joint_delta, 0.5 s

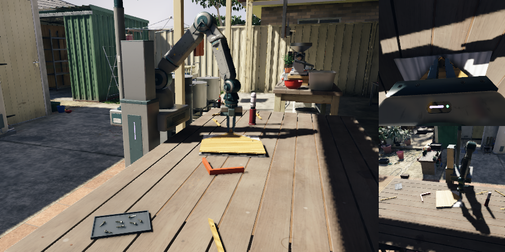R joints 78 36 -14 124 23 22 -129, 67 -412 43, 1 0 -100, 32 -95 0, 16. Torso joints 503. Base. Camera -1369 -845 451, 88 41 -25, 42 -91 -1

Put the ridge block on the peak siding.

R508511510500505488495485 B500500500
